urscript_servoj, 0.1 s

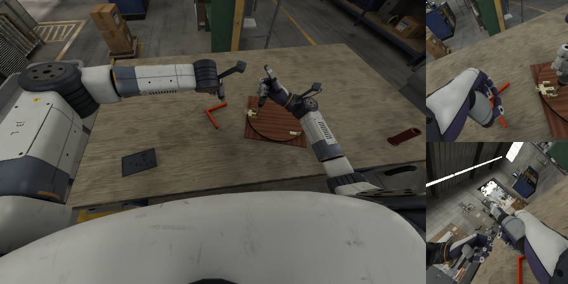R joints 12 38 -7 87 136 -51 -3, 562 -232 225, -3 99 10, 99 2 14, 0, tips 68 94 79, 22 37 68, 6 32 61, -11 30 59, -27 38 70. L joints 86 13 -96 95 47 -65 101, 571 -112 179, 0 -34 -94, -100 -1 0, 0, tips 17 -37 106, 19 -56 108, 6 -43 74, -10 -40 66, -22 -39 60. Torso joints 676. Base. Camera 116 -9 611, 49 -6 -87, -13 -99 0
servoj([0.2173, 0.6667, -0.1169, 1.5240, 2.3702, -0.8863, -0.0486]) # right
rq_move(255) # right
set_thumb([0.068, 0.094, 0.079]) # right
set_index([0.022, 0.037, 0.068]) # right
set_middle([0.006, 0.032, 0.061]) # right
set_ring([-0.011, 0.030, 0.059]) # right
set_little([-0.027, 0.038, 0.070]) # right
servoj([1.5074, 0.2232, -1.6705, 1.6595, 0.8253, -1.1341, 1.7565]) # left
rq_move(255) # left
set_thumb([0.017, -0.037, 0.106]) # left
set_index([0.019, -0.056, 0.108]) # left
set_middle([0.006, -0.043, 0.074]) # left
set_ring([-0.010, -0.040, 0.066]) # left
set_little([-0.022, -0.039, 0.060]) # left
set_torso([0.676])
set_base([0.000, 0.000, 0.0000])

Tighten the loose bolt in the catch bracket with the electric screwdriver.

servoj([0.2192, 0.6655, -0.1184, 1.5184, 2.3668, -0.8897, -0.0536]) # right
set_thumb([0.064, 0.096, 0.080]) # right
set_index([0.022, 0.038, 0.064]) # right
set_middle([0.005, 0.036, 0.056]) # right
set_ring([-0.012, 0.032, 0.055]) # right
set_little([-0.028, 0.039, 0.067]) # right
servoj([1.5075, 0.2239, -1.6705, 1.6613, 0.8246, -1.1347, 1.7576]) # left
set_index([0.018, -0.056, 0.108]) # left
set_middle([0.006, -0.043, 0.075]) # left
set_ring([-0.010, -0.040, 0.065]) # left
set_little([-0.021, -0.039, 0.059]) # left
set_base([0.000, 0.000, 0.0001])
